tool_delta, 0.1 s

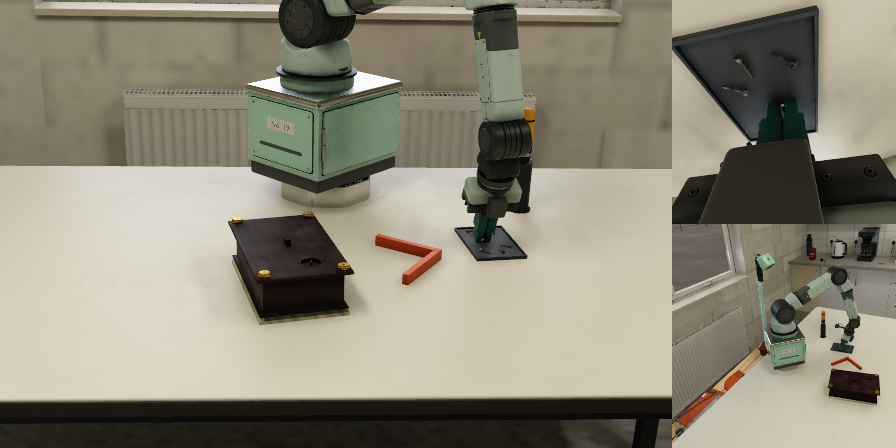R 290 691 1672, -5 94 33, -99 0 -16, 6. Camera 710, 1 38 93, 100 -2 0

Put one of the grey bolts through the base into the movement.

R499500497500500501494
